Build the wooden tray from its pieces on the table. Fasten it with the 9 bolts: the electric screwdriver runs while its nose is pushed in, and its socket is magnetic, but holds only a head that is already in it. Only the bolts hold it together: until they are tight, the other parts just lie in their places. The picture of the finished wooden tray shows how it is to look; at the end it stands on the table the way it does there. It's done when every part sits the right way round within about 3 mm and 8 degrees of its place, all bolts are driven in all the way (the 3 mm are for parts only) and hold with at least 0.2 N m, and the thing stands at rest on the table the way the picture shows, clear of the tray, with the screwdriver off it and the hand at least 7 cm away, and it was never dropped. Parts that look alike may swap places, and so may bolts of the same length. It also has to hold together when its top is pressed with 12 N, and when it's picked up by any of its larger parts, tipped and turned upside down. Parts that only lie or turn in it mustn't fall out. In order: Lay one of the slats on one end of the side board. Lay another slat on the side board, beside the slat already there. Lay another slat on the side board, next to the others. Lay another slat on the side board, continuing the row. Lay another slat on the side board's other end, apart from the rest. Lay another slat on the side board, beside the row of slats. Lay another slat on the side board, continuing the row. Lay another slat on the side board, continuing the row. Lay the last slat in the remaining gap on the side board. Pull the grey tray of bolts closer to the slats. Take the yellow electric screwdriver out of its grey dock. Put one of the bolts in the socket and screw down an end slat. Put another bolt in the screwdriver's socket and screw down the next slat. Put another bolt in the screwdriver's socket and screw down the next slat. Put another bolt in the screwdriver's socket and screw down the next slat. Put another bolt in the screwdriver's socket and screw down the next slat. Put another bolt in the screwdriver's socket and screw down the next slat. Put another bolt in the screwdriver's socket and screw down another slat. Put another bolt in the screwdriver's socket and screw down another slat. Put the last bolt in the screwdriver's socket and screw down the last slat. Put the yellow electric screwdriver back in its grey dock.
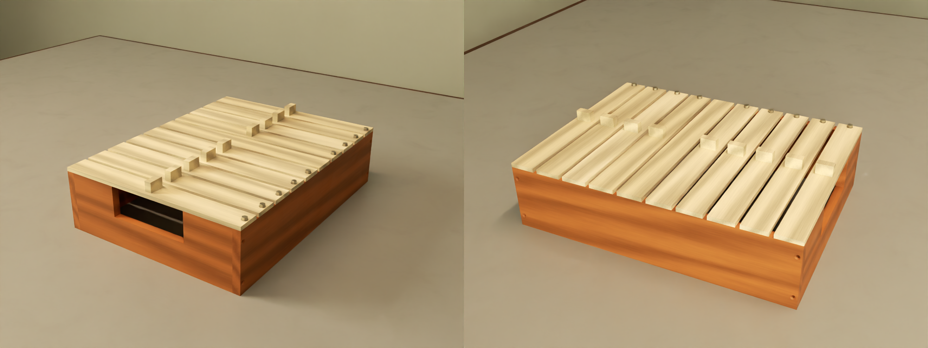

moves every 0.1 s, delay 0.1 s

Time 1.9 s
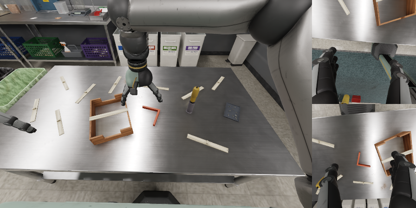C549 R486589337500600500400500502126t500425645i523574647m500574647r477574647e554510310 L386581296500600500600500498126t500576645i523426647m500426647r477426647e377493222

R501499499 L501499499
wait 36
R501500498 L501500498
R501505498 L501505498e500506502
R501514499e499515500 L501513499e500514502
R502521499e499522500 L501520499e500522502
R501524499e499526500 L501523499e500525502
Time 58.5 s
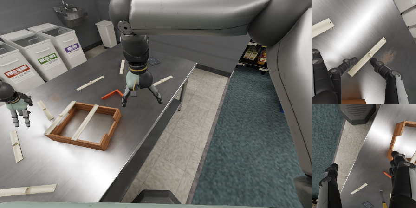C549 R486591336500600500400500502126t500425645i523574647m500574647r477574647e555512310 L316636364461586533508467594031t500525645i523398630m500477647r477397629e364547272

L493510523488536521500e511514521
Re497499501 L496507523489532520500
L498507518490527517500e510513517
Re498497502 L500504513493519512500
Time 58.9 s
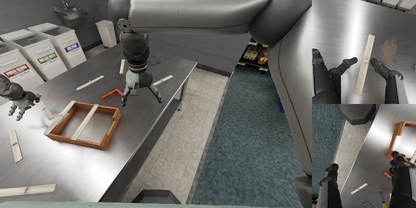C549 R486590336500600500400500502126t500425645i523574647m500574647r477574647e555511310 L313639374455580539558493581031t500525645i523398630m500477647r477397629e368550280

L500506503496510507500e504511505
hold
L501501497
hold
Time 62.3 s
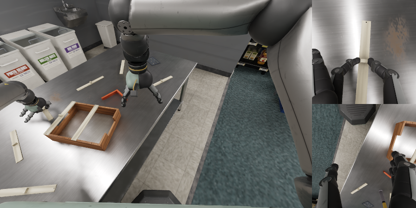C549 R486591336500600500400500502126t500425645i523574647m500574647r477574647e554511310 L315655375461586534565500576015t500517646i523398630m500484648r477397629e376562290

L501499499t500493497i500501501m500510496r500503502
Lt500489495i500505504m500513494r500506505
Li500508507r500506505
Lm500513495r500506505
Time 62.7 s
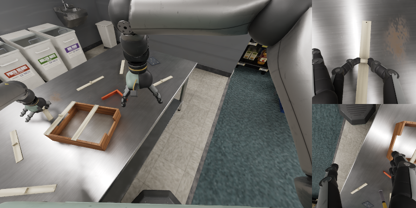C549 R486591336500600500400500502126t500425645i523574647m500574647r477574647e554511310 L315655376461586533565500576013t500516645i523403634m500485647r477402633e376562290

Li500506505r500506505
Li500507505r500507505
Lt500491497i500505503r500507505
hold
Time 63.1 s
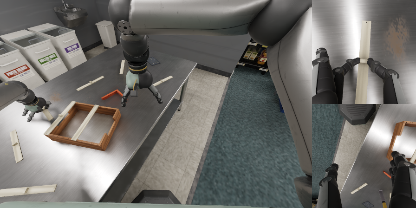C549 R486591336500600500400500502126t500425645i523574647m500574647r477574647e554511310 L315655376461586533565500576013t500516645i523412640m500485647r477409638e376562290

Lr500505503
Li500497498r500504502
Lr500504502
Lr500506503
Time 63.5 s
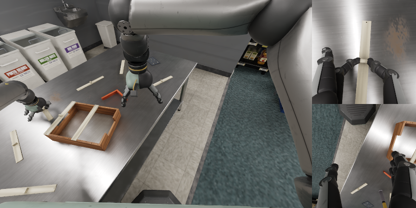C549 R486591336500600500400500502126t500425645i523574647m500574647r477574647e554511310 L315655376461586533565500576013t500516645i523415642m500485647r477411639e377562290

Lr500507504
Lr500507504
Lr500507504
Lm500514494
Lr500507504
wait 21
R503500498 L502497500m500515494
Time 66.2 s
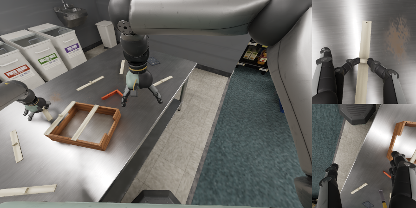C549 R486591336500600500400500502126t500425645i523574647m500574647r477574647e554511310 L314655375460586533565501576013t500516645i523414642m500485647r477413640e377562291

R506501497 L502494500
R514502495e510495496 L503487500
R525504492e521487492 L504478501500502500500r500505502
R535505489e530482489 L510471503500504499500r500503501
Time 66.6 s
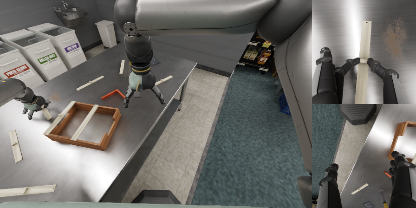C549 R492591334500600500400500502126t500425645i523574647m500574647r477574647e561508308 L316650376461586533566501575013t500516645i523414642m500485647r477419644e375558289

R541506487e534480486 L520468507499506499500r500503501
R545509485e536483484 L530470510498508499500r500502501
R545509484 L539473514498510499500
R545508485 L544478515498511499500
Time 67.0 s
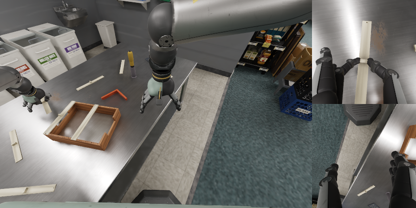C549 R509595329500600500400500502126t500425645i523574647m500574647r477574647e577501302 L327637381466587536574501567013t500516645i523414642m500485647r477422645e373550287

R546508486 L547483514498511498500
R547508486e540504487 L548486512498510498500
R548508485 L548487511498510499500
R549509483 L550488510499511499500
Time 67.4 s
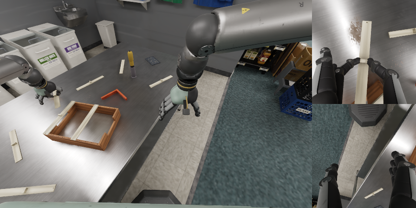C549 R529599323500600500400500502126t500425645i523574647m500574647r477574647e596503296 L347631387474589538584501555013t500516645i523414642m500485647r477422645e374545288

R549510484 L550490508499511499500
R548509485e538510478 L549491506499511499500e508491508
R546508486 L550492505499511499500
R545508485 L552493503499511499500
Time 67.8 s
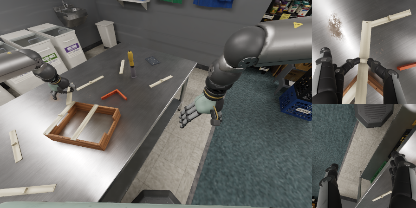C549 R549603317500600500400500502126t500425645i523574647m500574647r477574647e614508286 L368628391481589541592501540013t500516645i523413642m500485647r477422645e376542290

R546510485e535516472 L553495501499511499500
R546510485 L553496500500511499500
R547510485 L553496499500512499500
R544509485 L553496498500512499500
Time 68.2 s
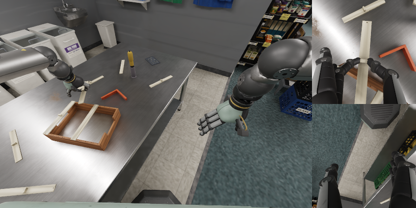C549 R569607311500600500400500502126t500425645i523574647m500574647r477574647e629517272 L391626392489590542597500524013t500516645i523413642m500485647r477422645e378540293

R539508487e524520470 L553498498500511499500
R530506490 L553500497500511499500
R519503493 L552501496500511499500
R510501495 L552503495501511499500
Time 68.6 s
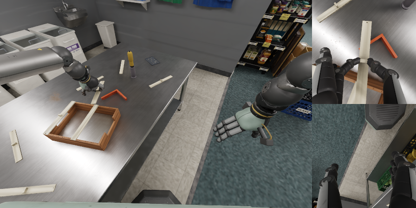C549 R582610307500600500400500502126t500425645i523574647m500574647r477574647e637525261 L414626391497590544600500508013t500516645i523413642m500485647r477422645e382539297

L551504494501511499500
L550504492501511499500e514499512
L551503490502512499500
L550504489502511499500
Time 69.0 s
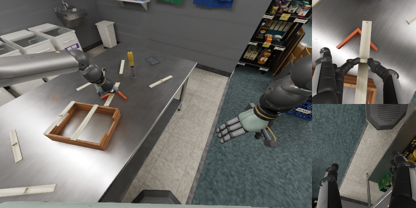C549 R583611307500600500400500502126t500425645i523574647m500574647r477574647e638526260 L437629388505589545600499490013t500516645i523413642m500485647r477422645e387540302

L547506488502511499500
L546508486502511499500
L545511483502511500500
L544514481502511500500t500492497
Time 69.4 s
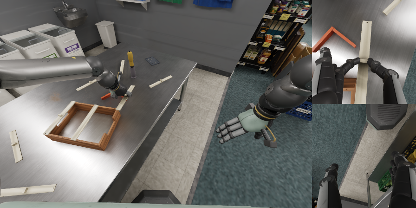C549 R583611307500600500400500502126t500425645i523574647m500574647r477574647e638526261 L457632382513588546597499475013t500516645i523413642m500485647r477422645e393542306

L543518480502510499500e517508511
L537523481503509499500m500515493
L530527483503509500500
L521528488501507500500
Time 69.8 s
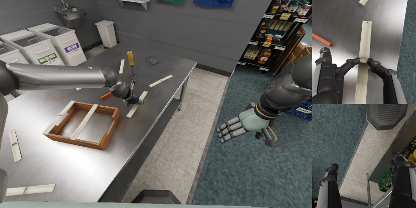C549 R583610307500600500400500502126t500425645i523574647m500574647r477574647e638526260 L474641375520586547592500461013t500516645i523413642m500485647r477422645e399545311

L512526494497505501500
L505520498493502503500
L502513500488501506500
L501507501484500507500
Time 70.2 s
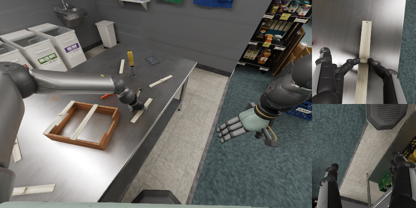C549 R583610307500600500400500502126t500425645i523574647m500574647r477574647e638526260 L478651374518591537590500457013t500516645i523413641m500485646r477422645e407549315

L500503502482500509500
L500502502482500509500
L501502501482500509500
L500502500485500508500
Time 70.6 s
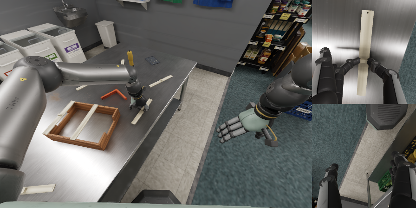C549 R583610307500600500400500502126t500425645i523574647m500574647r477574647e638525260 L477653374506599511590500457013t500516645i523413641m500485646r477422645e425548320

L500500500489500505500
R499499499 L499500499494500503500m500515494
L499500499
hold
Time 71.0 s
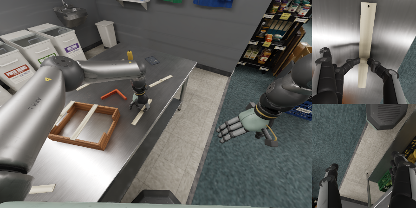C549 R583610307500600500400500502126t500425645i523574647m500574647r477574647e637525260 L478653374500600500590500457013t500516645i523413641m500485646r477422645e434549321

hold
hold
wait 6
Lt500493498m500512495
Lt500497499i500499500m500505498
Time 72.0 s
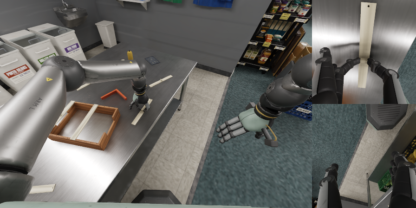C549 R583610307500600500400500502126t500425645i523574647m500574647r477574647e638526260 L478653374500600501590500457013t500516645i523413641m500485646r477422645e435549321

Lt500501500m500499500
hold
Lt500501500m500499500
Li500502501m500499500
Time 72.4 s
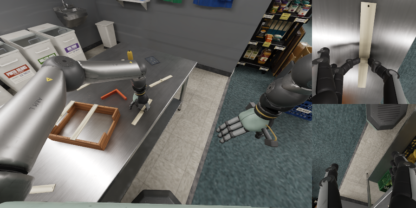C549 R583610307500600500400500502126t500425645i523574647m500574647r477574647e638526260 L478653374500600500590500457016t500518645i523413641m500484646r477422645e435549321

Lt500502500m500497500
Lt500506499i500496498m500494500r500493497
Lt500506499i500489493m500495500r500486492
Lt500504499i500488492m500498500r500483490
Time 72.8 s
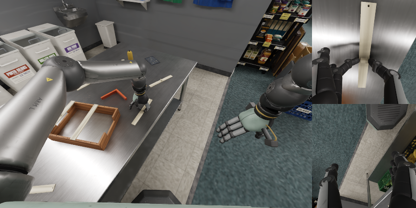C549 R583610307500600500400500502126t500425645i523574647m500574647r477574647e638526260 L478653374500600500590500457025t500522645i523410639m500479646r477416642e435549321

Lt500501500r500484489
Li500494495r500488491
L499497499t500501500m500499500
L499493499
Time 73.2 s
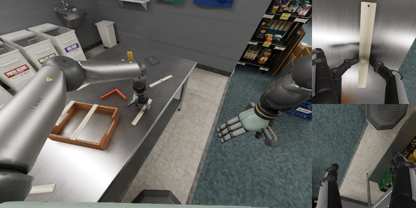C549 R583610307500600500400500502126t500425645i523574647m500574647r477574647e638526260 L478653374500600500590500457027t500523645i523402634m500479646r477400631e435549321

L499488499t500502500i500496496m500498500r500498498
L499486499t500502500m500498500
L499486498500499500500i500496496
L500491498500497500500i500498498
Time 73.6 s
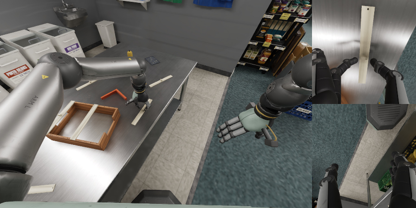C549 R583610307500600500400500502126t500425645i523574647m500574647r477574647e638526260 L478648374500600501590500457031t500525645i523402633m500477646r477398629e433546321

L500495499500494500500t500499500i500495496m500501500
L499497499500487500500t500497500m500504499r500500501
L499496499500479500500t500494499i500498498m500509498r500505504
L499494499500471500500t500492498i500504503m500512497r500506505
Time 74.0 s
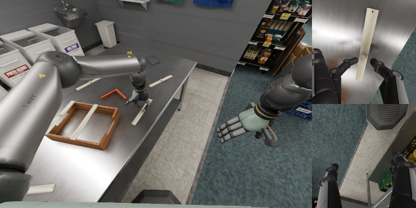C549 R583610307500600500400500502126t500425645i523574647m500574647r477574647e638526260 L478646374500600501597500475025t500523645i523400632m500480646r477398630e433546321

L499493498500466500500i500508506m500508498r500509507
L499493498500464500500t500493499i500506504m500508498r500506504e501499500
Re499497502 L499493498500464500500t500502502i500491492m500494503r500491492
L500492499500464500500i500485488r500486488e503494500
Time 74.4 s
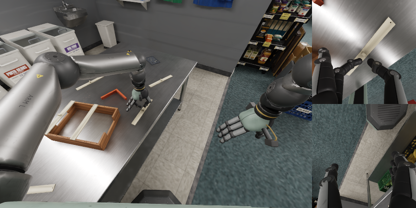C549 R583610306500600500400500502126t500425645i523574647m500574647r477574647e638525260 L478643374500600500596500527011t500516643i523410640m500488644r477410640e432546321

Re499497502 L499493499500464500500r500485488
L499493499500464500500i500491493e502495500
L499492499500464499500i500498498r500496496
L499494498500468500500t500501500m500499500r500499499e502496500
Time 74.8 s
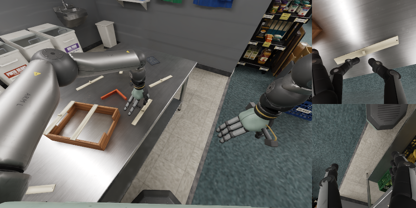C549 R583610307500600500400500502126t500425645i523574647m500574647r477574647e637525260 L478640374500600500569500572021t500520645i523397629m500482647r477397629e432544321

L499494499500472500500
L500496499500482500500
L499498499500490500500
L499498499500495500500
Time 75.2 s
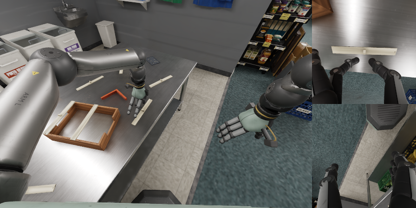C549 R583610307500600500400500502126t500425645i523574647m500574647r477574647e637525260 L478639374500600500544500590022t500521645i523398629m500481647r477397629e432544321

L499499499
hold
hold
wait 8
L499503499
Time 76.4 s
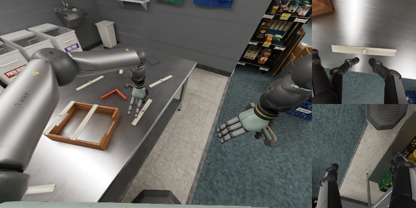C549 R583610307500600500400500502126t500425645i523574647m500574647r477574647e638525260 L478639374500600500543500590022t500521645i523398629m500481647r477397629e432544321

L499510499
L499518498
L499525498
L499524499
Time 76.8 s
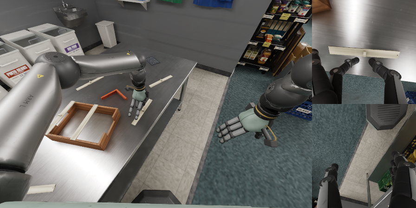C549 R583610307500600500400500502126t500425645i523574647m500574647r477574647e638525260 L478647373500600500543500590022t500521645i523398629m500481647r477397629e433548321

L499517498
L499509498
L499506499
L499503500
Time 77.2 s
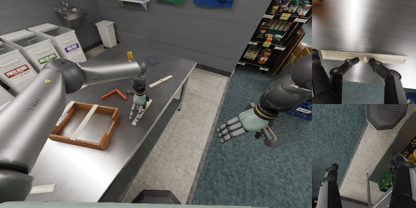C549 R583610307500600500400500502126t500425645i523574647m500574647r477574647e638525260 L478653373500600500543500590022t500521645i523398629m500481647r477397629e434552321

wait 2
Lt500498500m500502500
Lt500495500m500506500
hold
Lt500495500m500506500
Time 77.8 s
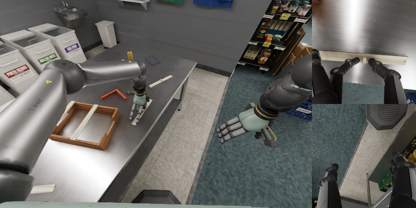C549 R583610307500600500400500502126t500425645i523574647m500574647r477574647e638525260 L478653373500600500543500590017t500518645i523398629m500484647r477397629e434552321

Lt500495500m500506500
Lt500495500m500506500
Lt500495500m500506500
Lt500499500m500503500
